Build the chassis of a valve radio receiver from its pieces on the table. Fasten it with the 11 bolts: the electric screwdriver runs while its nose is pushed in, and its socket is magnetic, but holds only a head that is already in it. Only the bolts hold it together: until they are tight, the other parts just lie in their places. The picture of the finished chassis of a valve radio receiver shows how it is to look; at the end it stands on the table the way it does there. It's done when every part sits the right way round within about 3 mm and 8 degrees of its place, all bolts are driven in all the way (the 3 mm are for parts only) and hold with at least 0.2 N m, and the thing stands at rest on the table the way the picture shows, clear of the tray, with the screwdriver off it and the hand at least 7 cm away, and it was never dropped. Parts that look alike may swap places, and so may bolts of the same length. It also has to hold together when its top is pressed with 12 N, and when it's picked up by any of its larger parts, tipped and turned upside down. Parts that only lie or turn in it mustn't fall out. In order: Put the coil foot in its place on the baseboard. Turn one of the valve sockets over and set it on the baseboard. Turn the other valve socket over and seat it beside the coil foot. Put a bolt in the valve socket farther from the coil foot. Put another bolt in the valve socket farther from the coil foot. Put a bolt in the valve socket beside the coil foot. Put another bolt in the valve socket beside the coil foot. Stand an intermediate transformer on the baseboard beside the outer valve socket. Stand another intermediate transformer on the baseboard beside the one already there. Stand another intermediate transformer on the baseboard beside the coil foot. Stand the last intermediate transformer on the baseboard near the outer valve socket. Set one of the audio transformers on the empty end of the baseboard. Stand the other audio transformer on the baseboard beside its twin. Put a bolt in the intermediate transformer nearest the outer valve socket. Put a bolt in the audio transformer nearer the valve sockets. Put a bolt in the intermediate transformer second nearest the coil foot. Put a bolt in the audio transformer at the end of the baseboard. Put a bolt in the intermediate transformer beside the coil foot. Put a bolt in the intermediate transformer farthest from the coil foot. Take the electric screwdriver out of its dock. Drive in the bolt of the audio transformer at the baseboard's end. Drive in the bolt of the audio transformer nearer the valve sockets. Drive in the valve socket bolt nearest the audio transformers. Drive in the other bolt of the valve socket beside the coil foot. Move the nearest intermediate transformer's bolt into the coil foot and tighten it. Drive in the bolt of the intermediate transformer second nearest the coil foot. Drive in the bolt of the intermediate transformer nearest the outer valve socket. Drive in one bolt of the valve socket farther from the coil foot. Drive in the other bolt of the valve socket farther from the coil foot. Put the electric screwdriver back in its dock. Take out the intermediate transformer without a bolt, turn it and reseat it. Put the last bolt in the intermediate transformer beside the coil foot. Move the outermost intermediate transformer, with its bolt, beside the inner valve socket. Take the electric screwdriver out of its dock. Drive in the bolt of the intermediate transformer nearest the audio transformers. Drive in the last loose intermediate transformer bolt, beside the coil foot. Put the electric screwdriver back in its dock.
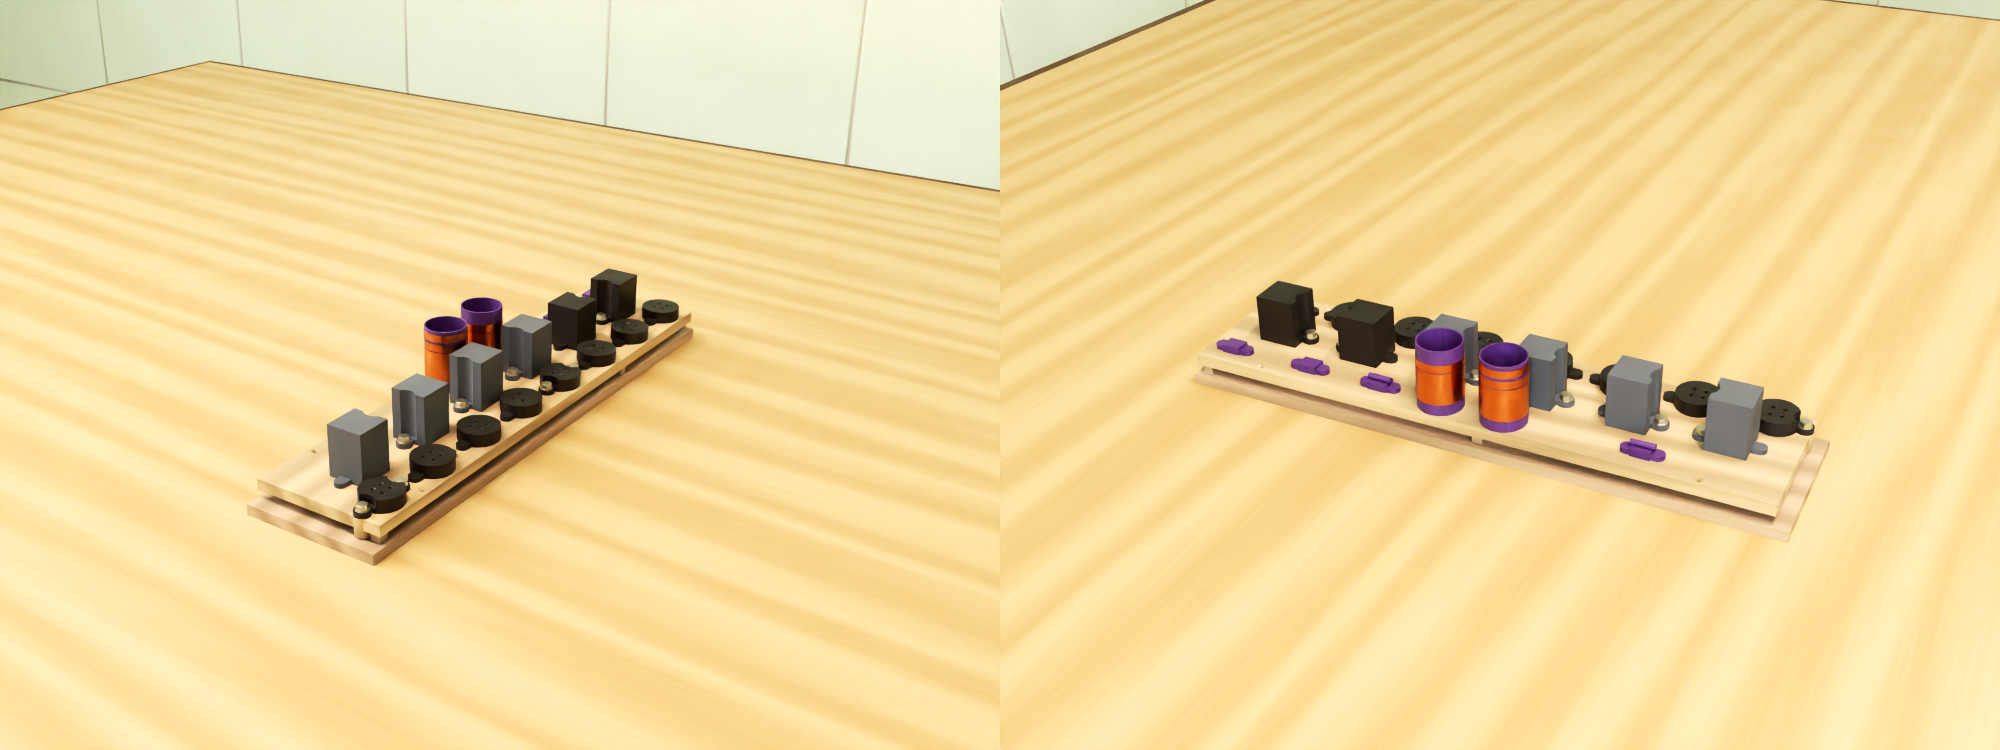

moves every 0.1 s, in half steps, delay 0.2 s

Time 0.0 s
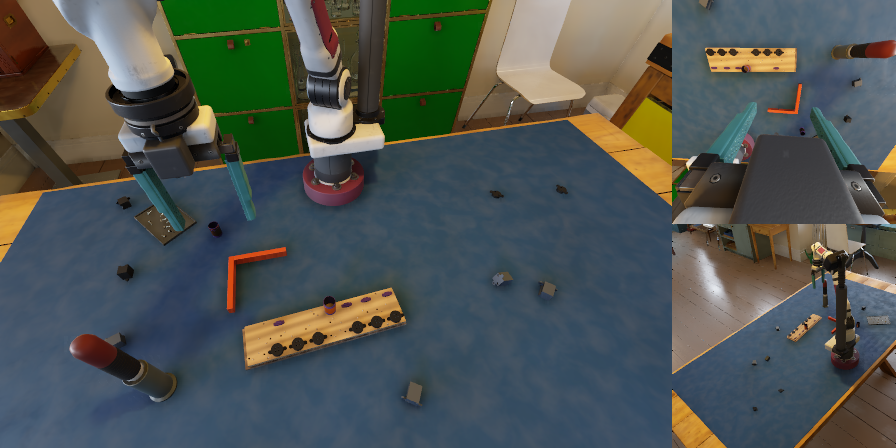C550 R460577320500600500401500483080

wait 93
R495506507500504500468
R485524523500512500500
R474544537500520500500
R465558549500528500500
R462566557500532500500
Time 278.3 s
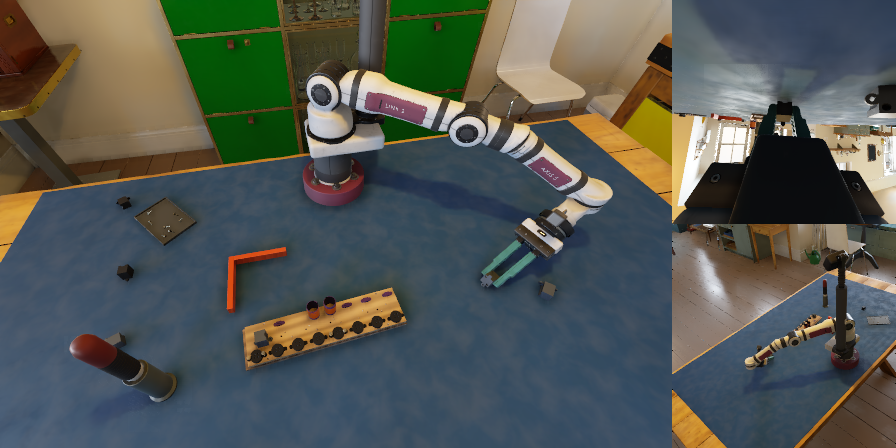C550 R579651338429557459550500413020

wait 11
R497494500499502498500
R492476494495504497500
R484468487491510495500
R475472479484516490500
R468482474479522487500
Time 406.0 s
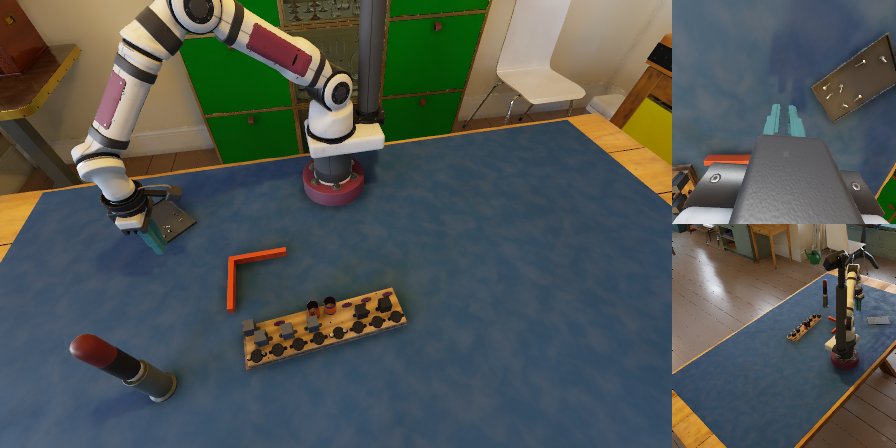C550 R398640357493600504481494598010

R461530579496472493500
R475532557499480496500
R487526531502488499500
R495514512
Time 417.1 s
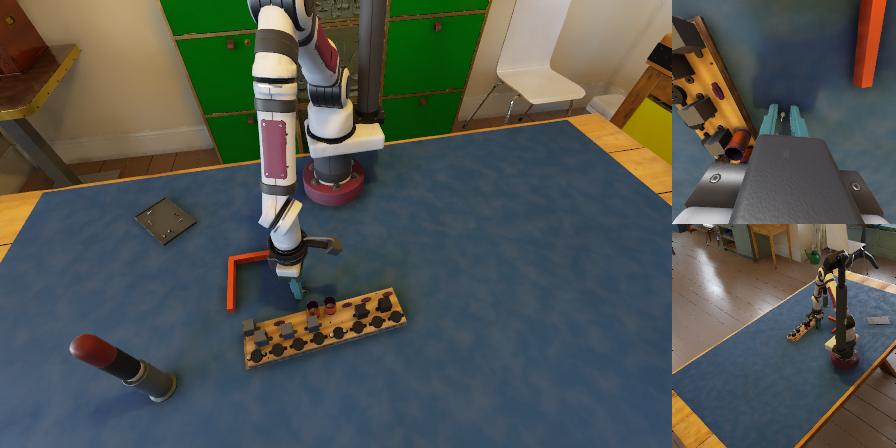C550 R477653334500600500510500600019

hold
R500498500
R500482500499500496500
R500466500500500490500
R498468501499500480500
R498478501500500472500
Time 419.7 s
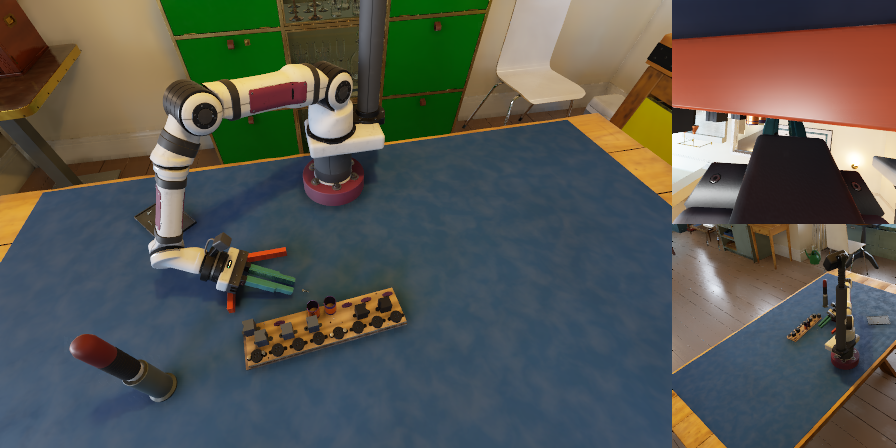C550 R474649334590542492508500600012

hold
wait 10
R503500500
R507502499500502500500
R510504500500504500500
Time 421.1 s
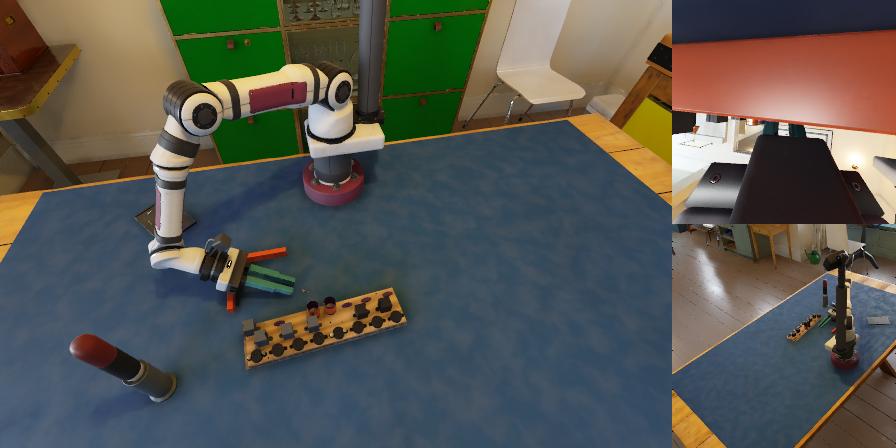C550 R474649334590543492509500600012

R510504500
R509504498
R510504500
R512504498
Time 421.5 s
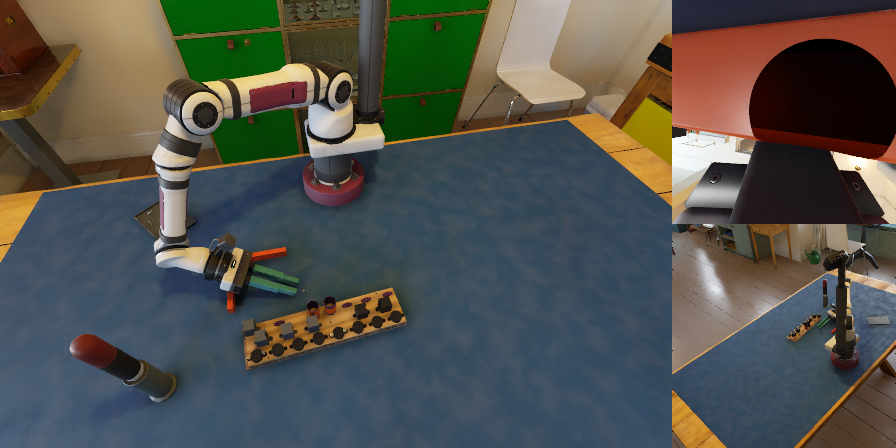C550 R476649334590542491510500599012

R510504497
R510506500
R508506501
R507504499
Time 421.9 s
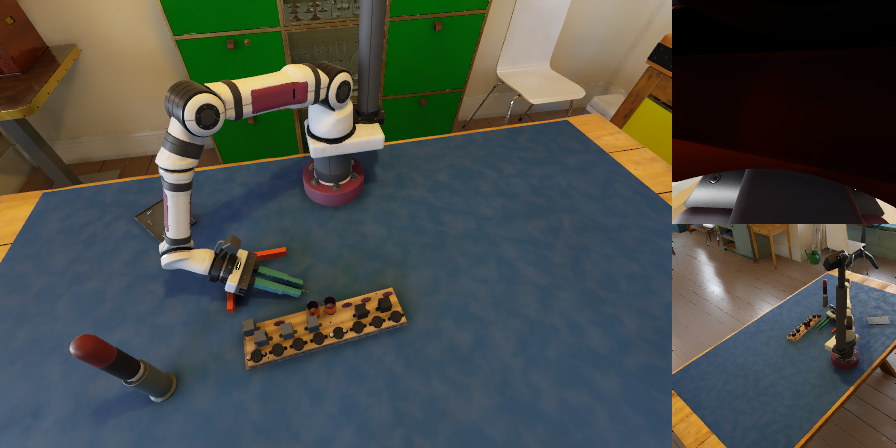C550 R479651333590542491510500599012

R506502498
R504502499
hold
hold
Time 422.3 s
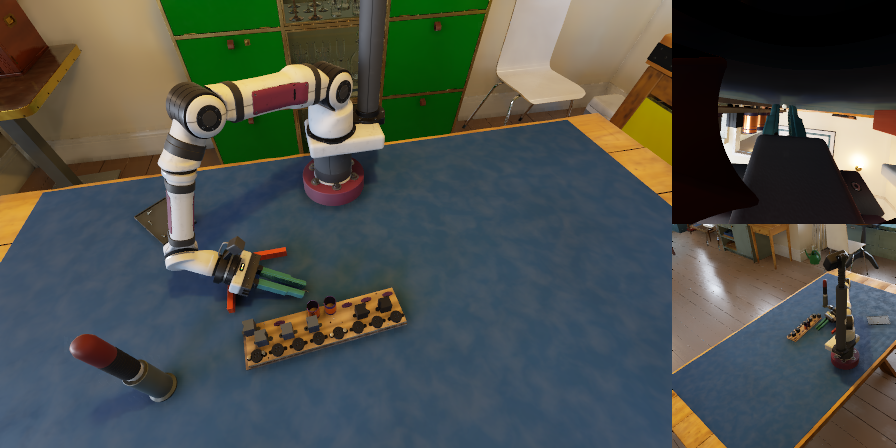C550 R480651333590543491510500599012

R500500500500500500488
hold
hold
hold
hold
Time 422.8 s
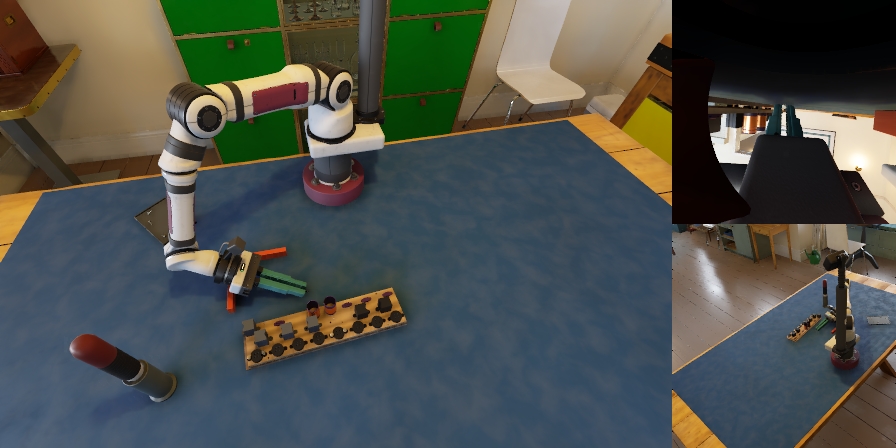C550 R480651333590542491510500599006

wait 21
R500492500
R500468497499498506500
R498448491497496513500
R496448485498494523500
R493460479497492531500
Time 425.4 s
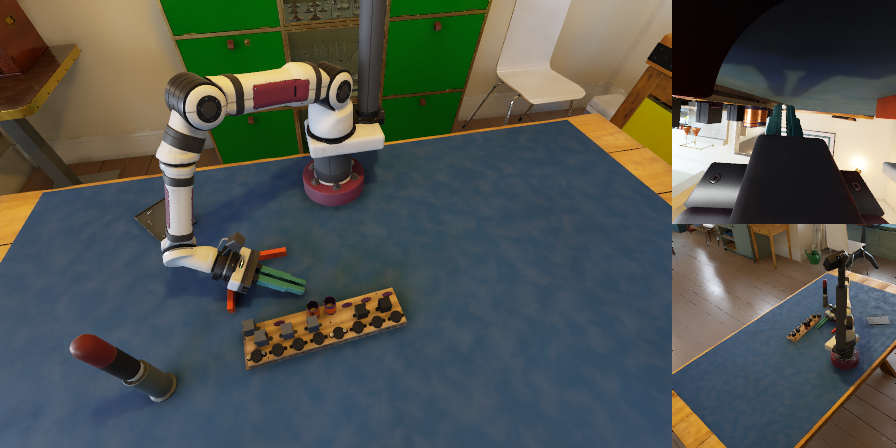C550 R480647333589546491510501600006

R491470476495492535500
R490478475496492537500
R490484475496492537500
R490488475495492535500
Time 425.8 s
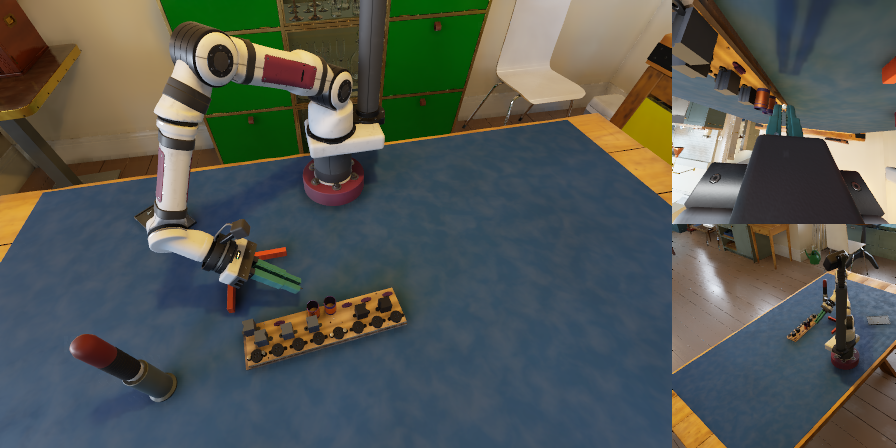C550 R478638328574568494503505600006

R490490475494492536500
R488490476495492538500
R488490476496492537500
R488492476496492537500
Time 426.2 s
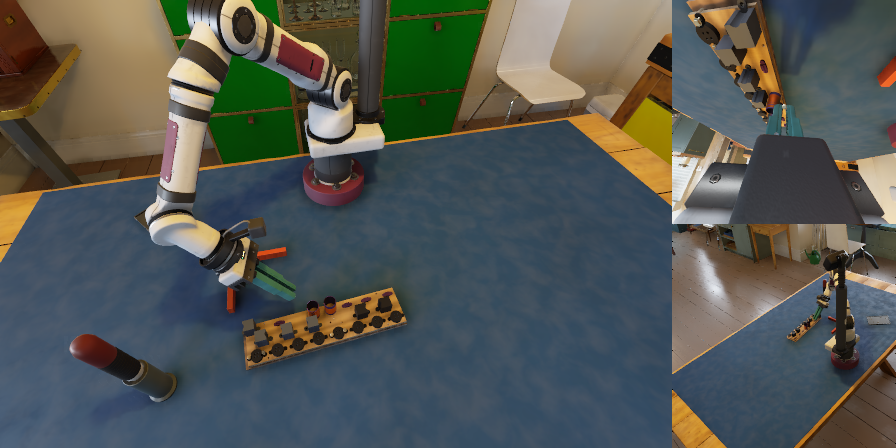C550 R476636323556583496496508600006

R488494476495492538500
R487496475495492538500
R487498475496492537500
R487500475496492537500
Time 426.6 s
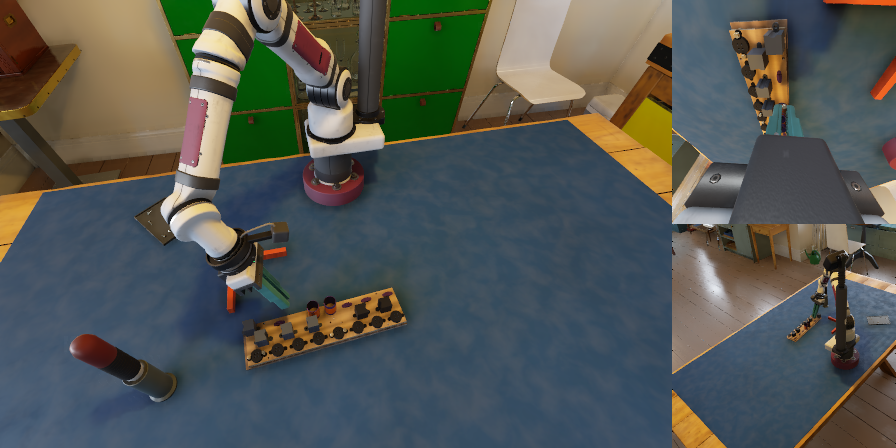C550 R473635318531595496487508599006

R487502475495492538500
R487504475495492538500
R487510475495492538500
R487518475495492535500
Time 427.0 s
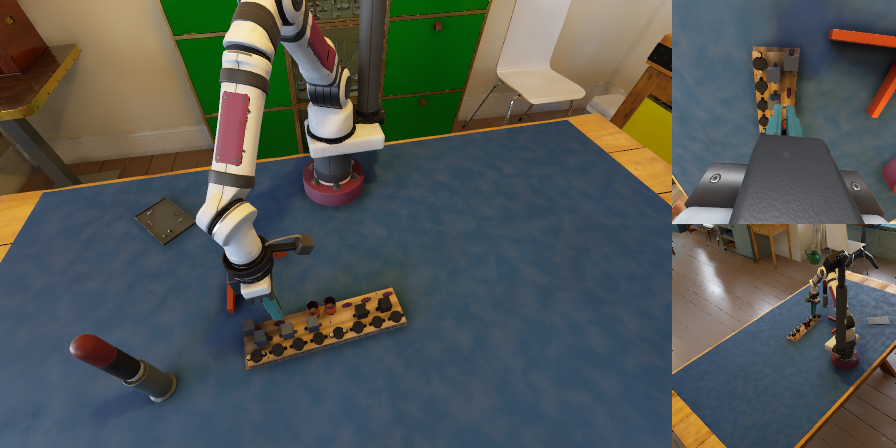C550 R470635312504600494479506598006

R489528478496494529500
R492538484497496521500
R496538493496498511500
R499530498498498504500
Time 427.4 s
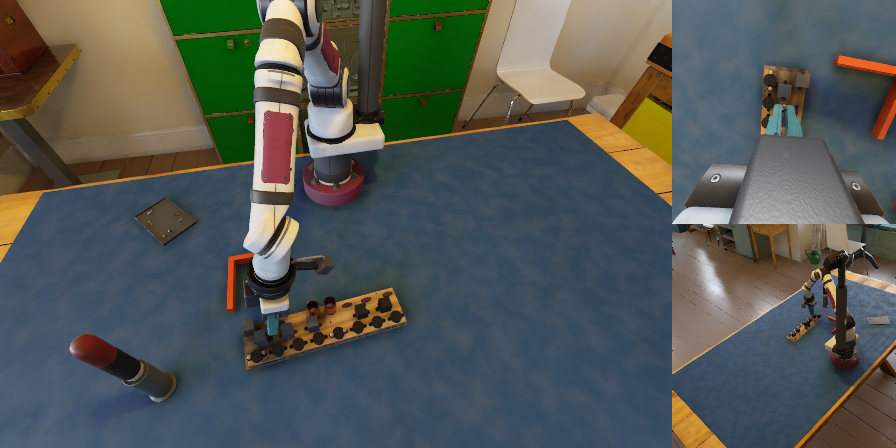C550 R467641307480597491473503596006

R501516502
hold
hold
R498500501
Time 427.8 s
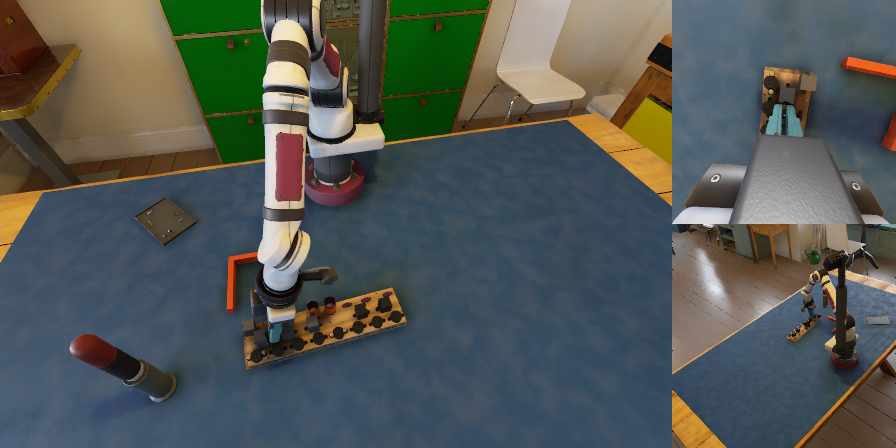C550 R468645306478597490472503596006

hold
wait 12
R499500498
R496502498
R494504499
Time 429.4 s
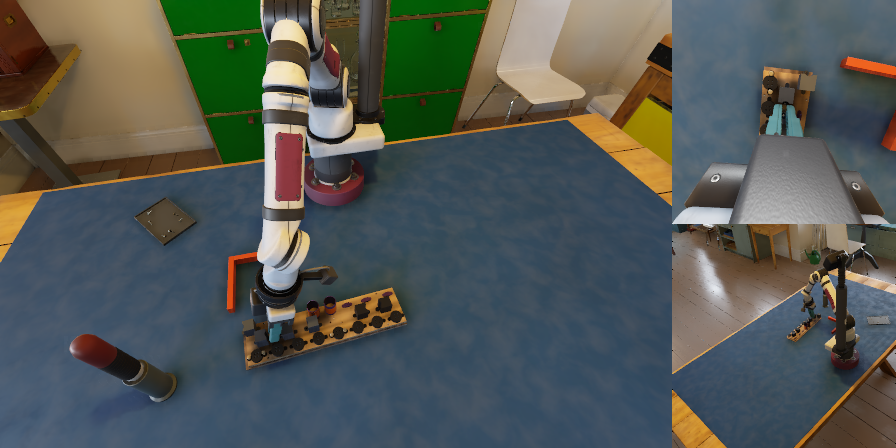C550 R467645306478597490472503596006

hold
R500502500
hold
R502502499
R499502498
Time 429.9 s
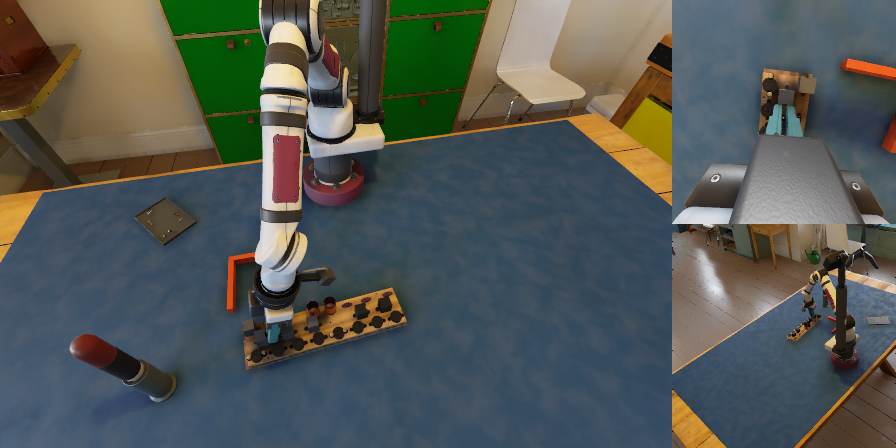C550 R467645306478597490472503596006

R499502498
R500502500
hold
R500502500
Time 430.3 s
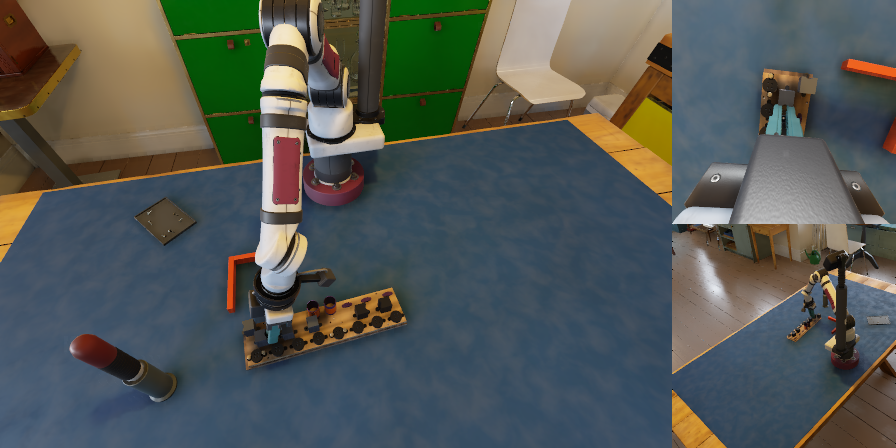C550 R467646306478597490472503596006

R500504500
hold
R501506502
hold
hold
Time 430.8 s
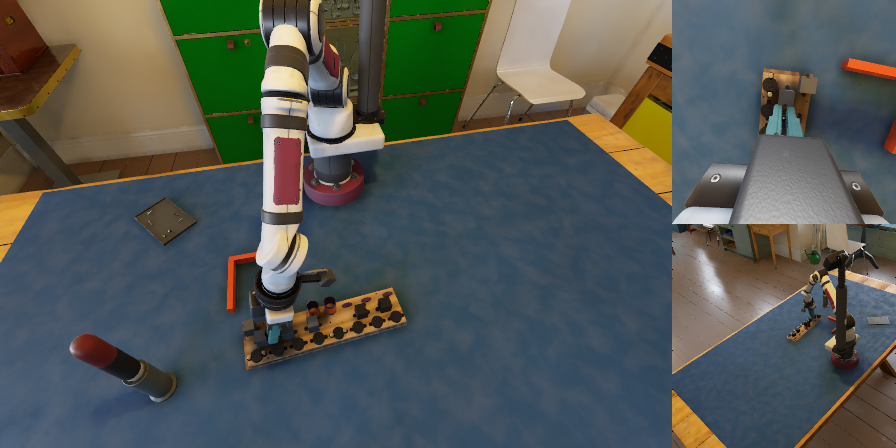C550 R467646306478597490472503596006

hold
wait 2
R501502502
R501498502
hold
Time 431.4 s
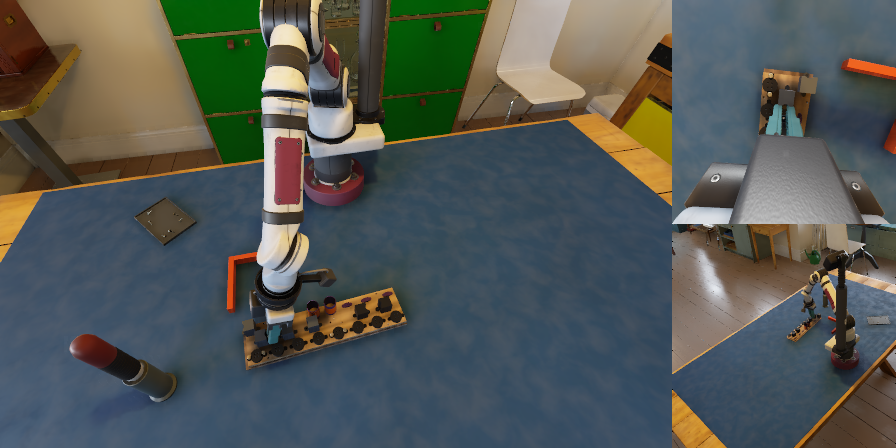C550 R467646306477597490472503596006

R498498501
R498500501
R500504500
hold
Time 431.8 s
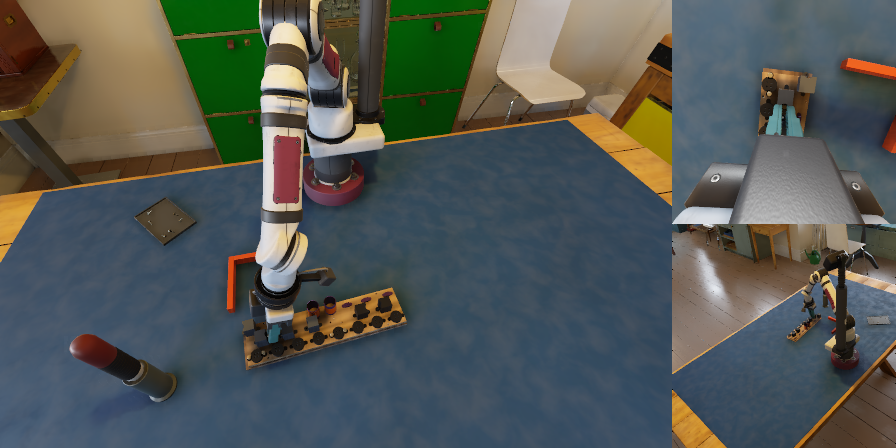C550 R467646307478597490472503596006

R500504500
hold
hold
hold
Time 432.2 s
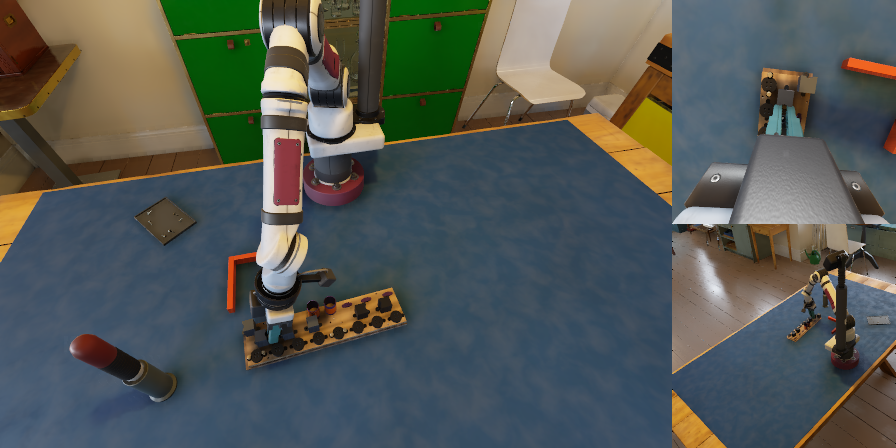C550 R467646307478597490472503596006

hold
hold
hold
hold
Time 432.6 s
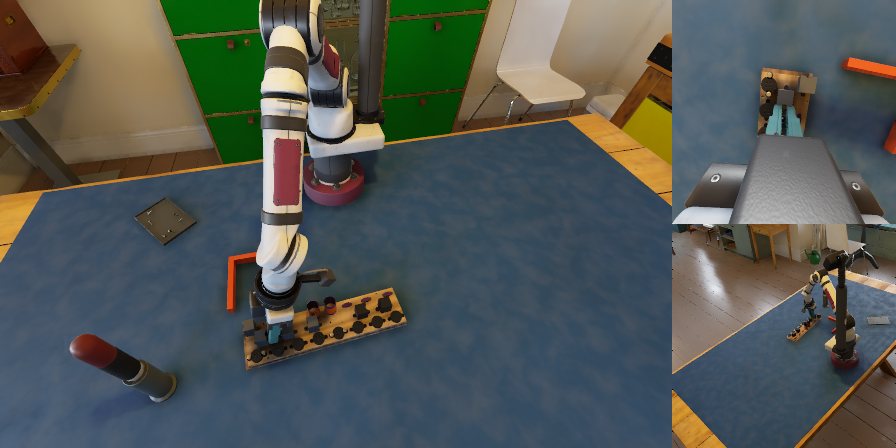C550 R467646307478597490472503596006

hold
hold
hold
hold
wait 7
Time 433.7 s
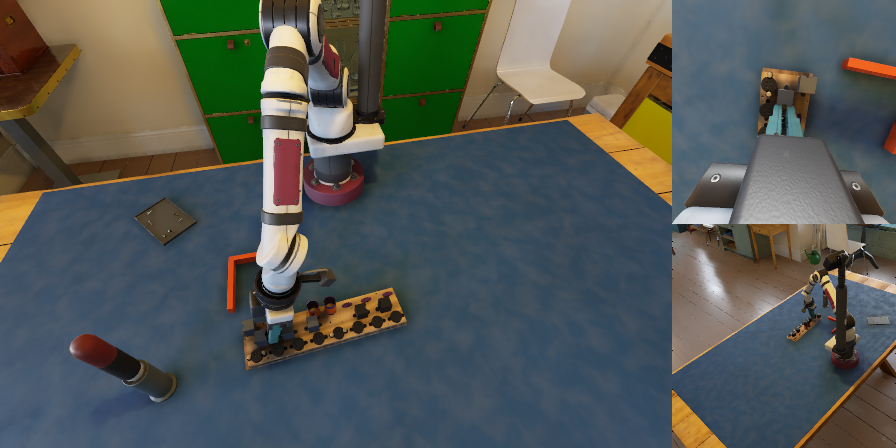C550 R467646307478597490472503596006

hold
hold
hold
hold
R500500500500500500514
R500500500500500500504
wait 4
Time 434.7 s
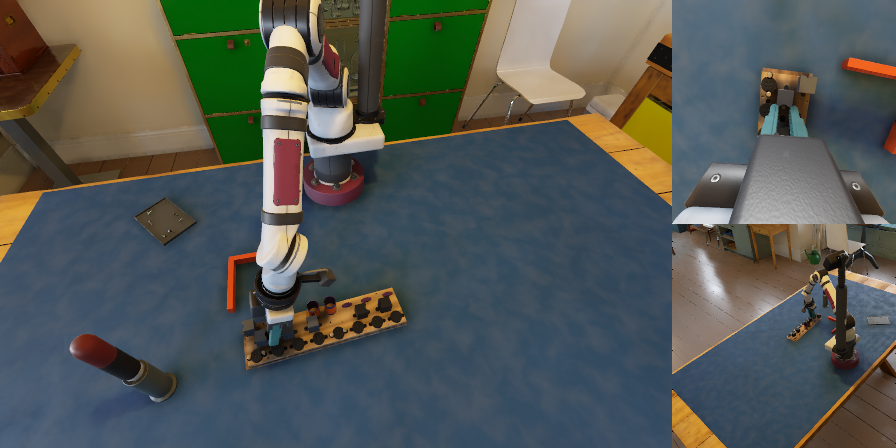C550 R467646307478597490472503596010

R500494500
R499474498
R494454499500498500500
R479450507503492497500
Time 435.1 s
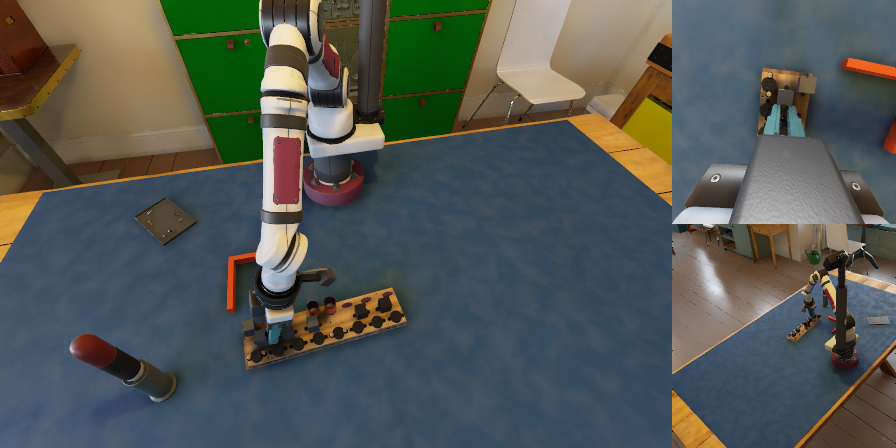C550 R467645307478597490472503596010

R459456516508486494500
R430472529514480491500
R411488540517474489504
R407498548518470488500
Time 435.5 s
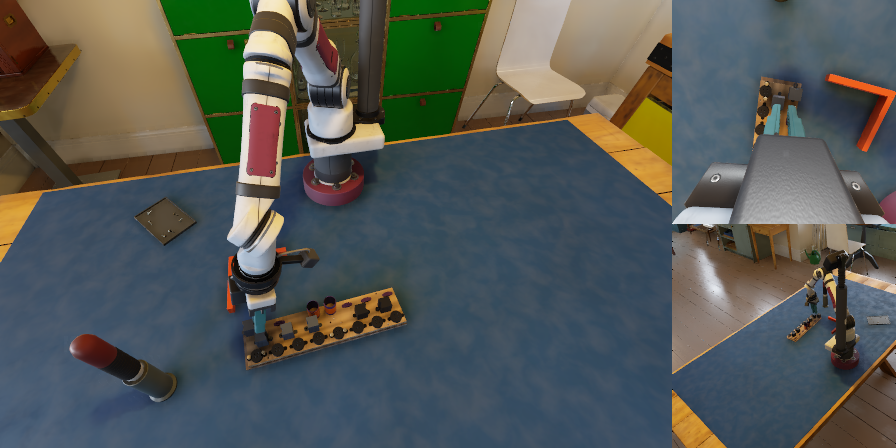C550 R458635310483598493463500593010

R410500554518470488500
R413502558518470488497
R417504563518470488500
R421504568520470489500
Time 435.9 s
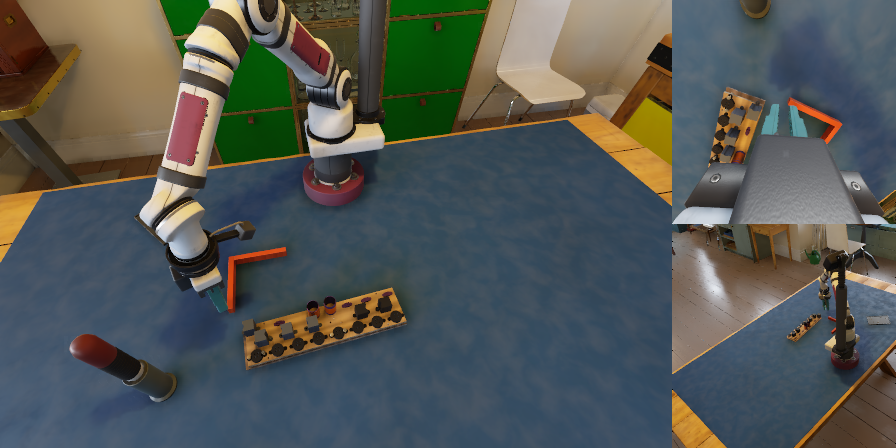C550 R441634320493600502445495583014

R425506572520470489500
R426508577520470489500
R428510580520470489500
R432510584520470489500
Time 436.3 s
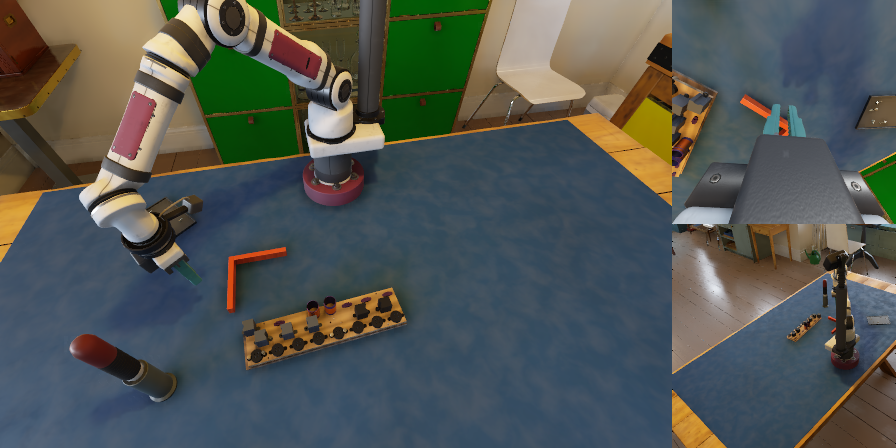C550 R424635334501599514427492568010

R435510587520470489500
R439512592520470489500
R443514594521470488500
R450514596521470488500
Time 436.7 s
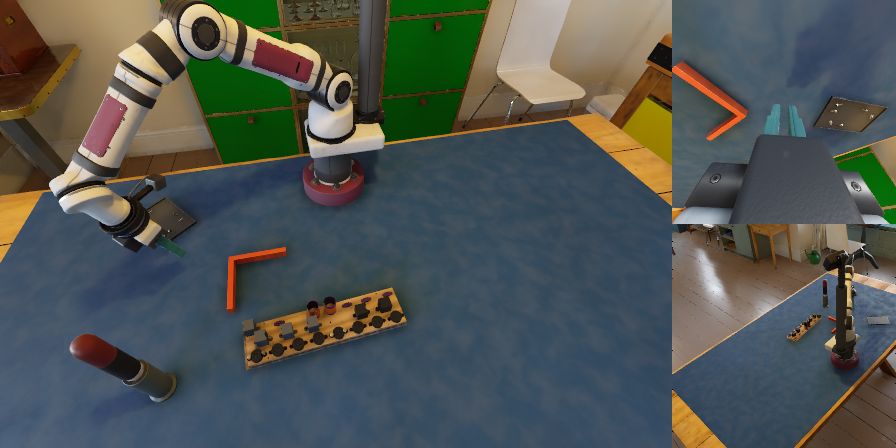C550 R409638355507596529412492547010

R454516598520468489500
R458520600518468488500
R464526592517472489500
R475534567515480493500
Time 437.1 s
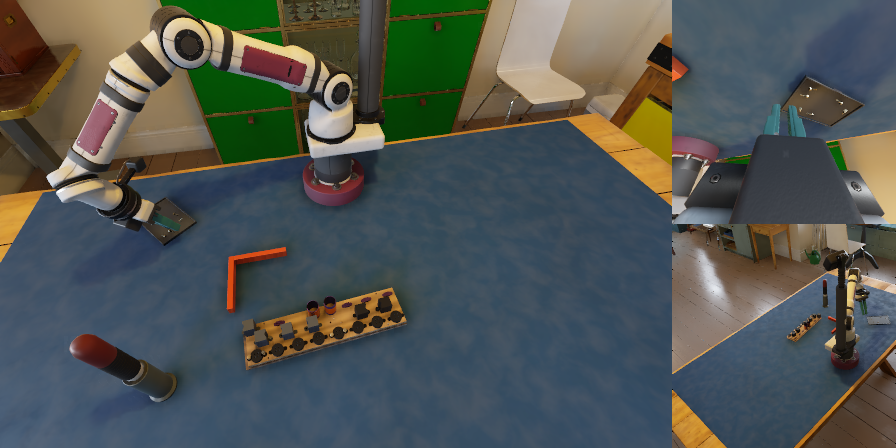C550 R399641376509590542403498525010

R486534540510488497500
R494520518506494501500
hold
R500502500
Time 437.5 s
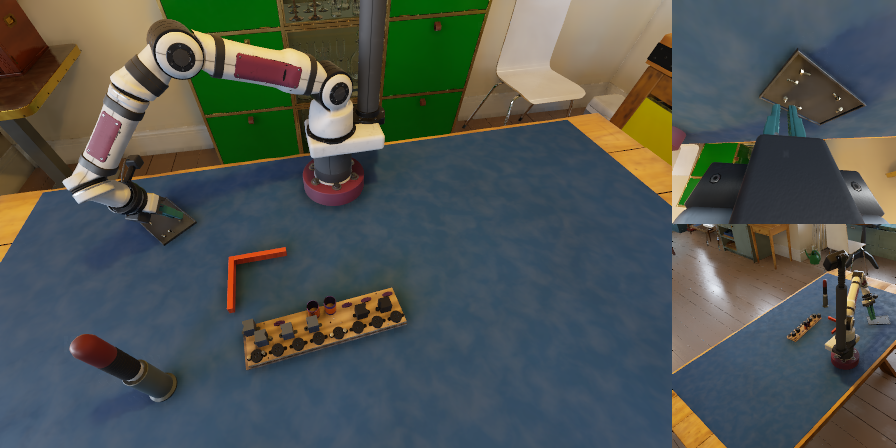C550 R396647386508587549401500515010

hold
hold
hold
hold
hold
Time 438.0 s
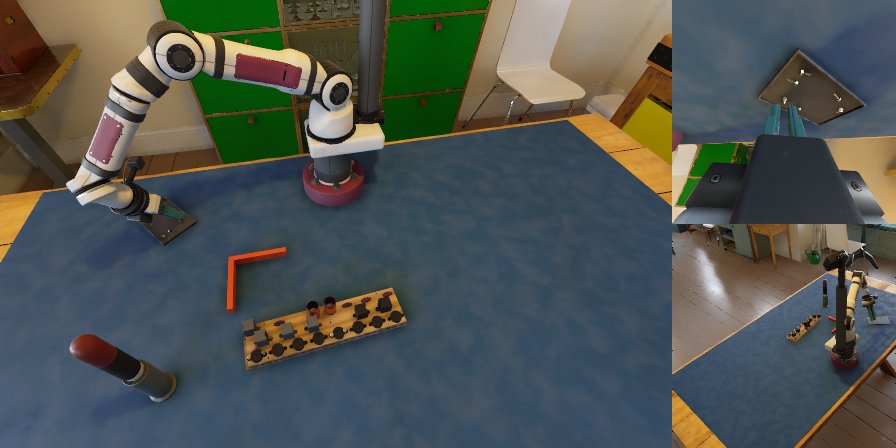C550 R396647386507587549401500515010

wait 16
R501504502
R500508503
R500510503
R500512503
R500512503
R500510503
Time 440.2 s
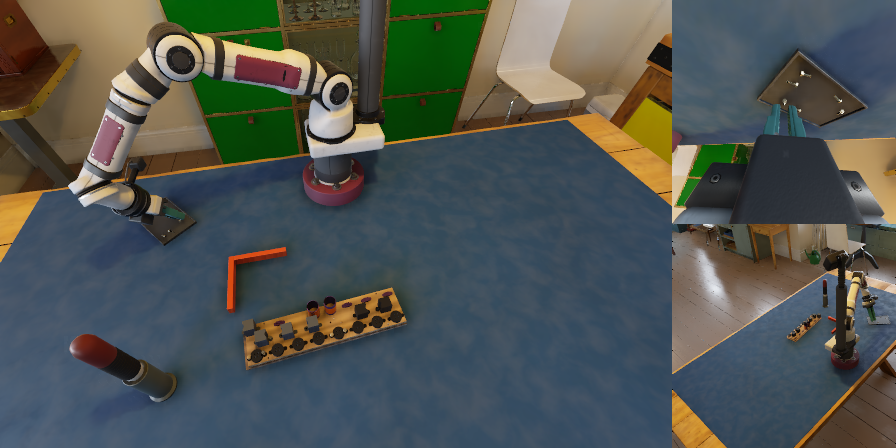C550 R396649387507587550401500515010

R500508503
R500506503
hold
hold
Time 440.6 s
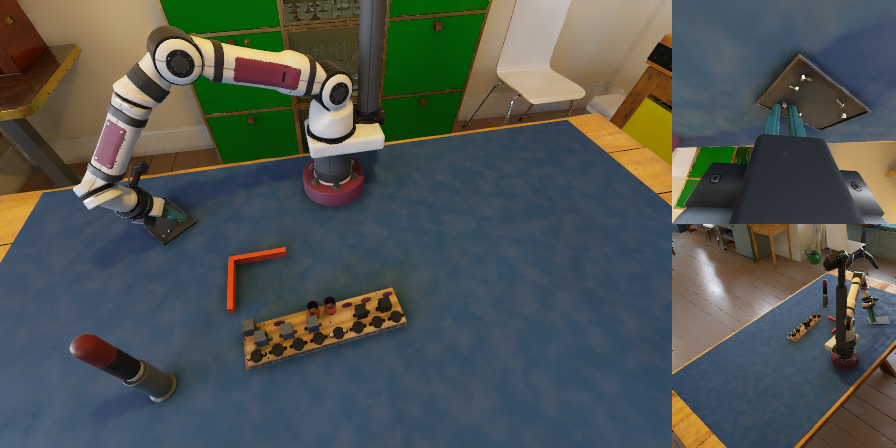C550 R396651387507587550401500515010

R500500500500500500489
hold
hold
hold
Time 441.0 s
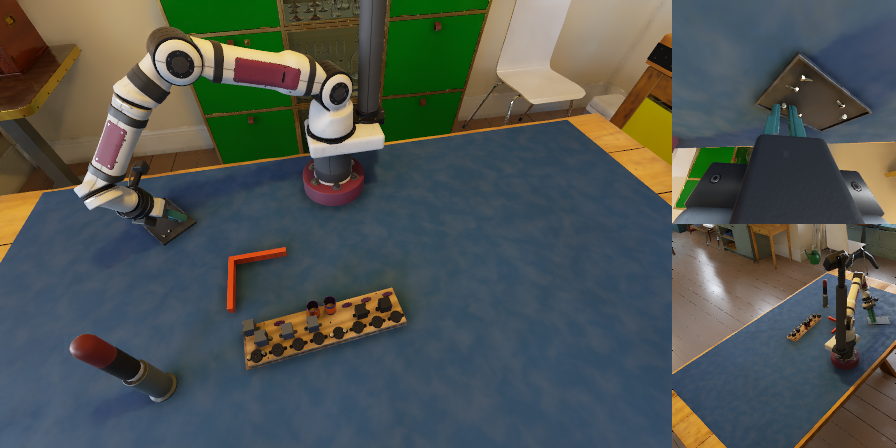C550 R396651387507587550401500515006

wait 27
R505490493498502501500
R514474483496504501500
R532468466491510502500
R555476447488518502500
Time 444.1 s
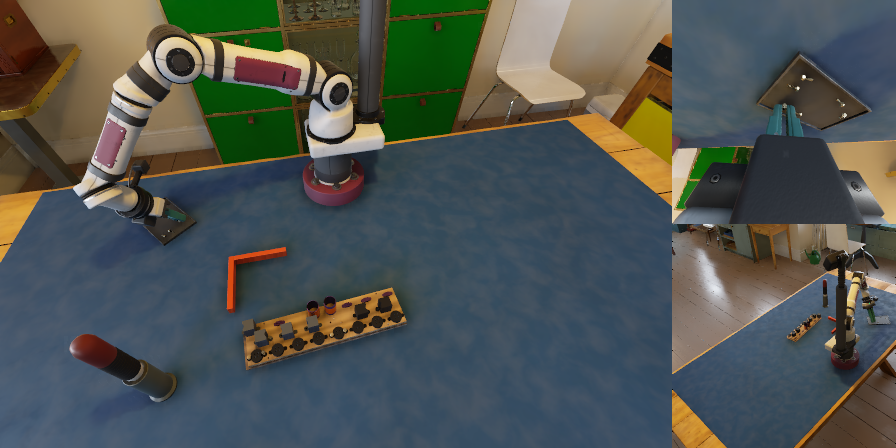C550 R396650386507587549401499516006

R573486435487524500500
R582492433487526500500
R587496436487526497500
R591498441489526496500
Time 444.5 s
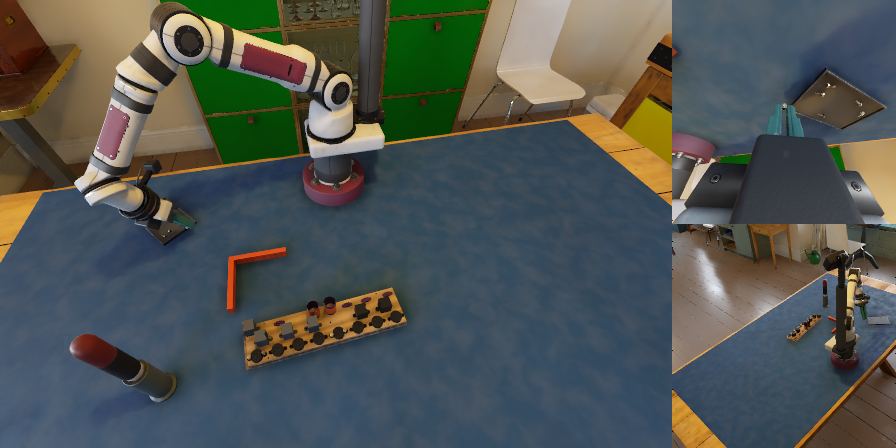C550 R409645375510591540404498529006

R595500445491528495500
R596502450492528494500
R596502452494528492500
R596500452496528493500
